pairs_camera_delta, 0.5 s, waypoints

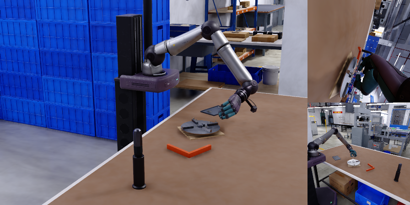R 304 68 1913, -87 49 12, 2 28 -96, 4, tips 17 33 107, 18 61 108, 7 43 74, -10 40 66, -21 39 59. Base. Camera 682, -1 -96 -29

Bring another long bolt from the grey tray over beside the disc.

position x=+6 y=-12 z=-3 rotation rx=+0.2 ry=+1.7 rz=-5.7 grip=+1 thumb thumb_x=+0 thumb_y=+0 thumb_z=+0 middle middle_x=+0 middle_y=+0 middle_z=+0 ring ring_x=+0 ring_y=+0 ring_z=+0 little little_x=+0 little_y=+0 little_z=+0 | base forward=+0 left=+0 turn_left=+0.0
